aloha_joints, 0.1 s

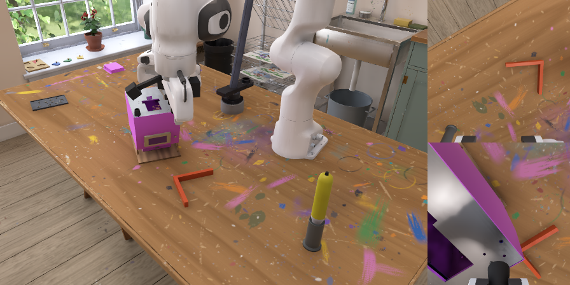R joints 28 13 27 119 -7 49 29, 401 108 231, 0 1 -100, -49 87 1, 15. L joints 9 -5 -10 124 3 61 -31, 577 368 334, 0 -6 -100, -46 -88 6, 36. Camera 1031 974 735, -58 -61 -54, -73 69 0
[0.152, -0.094, -0.183, 2.171, 0.050, 1.065, -0.537, 0.45, 0.488, 0.230, 0.467, 2.079, -0.130, 0.850, 0.511, 0.19]

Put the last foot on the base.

[0.146, -0.086, -0.178, 2.167, -0.018, 1.061, -0.504, 0.45, 0.496, 0.243, 0.466, 2.072, -0.144, 0.851, 0.519, 0.00]
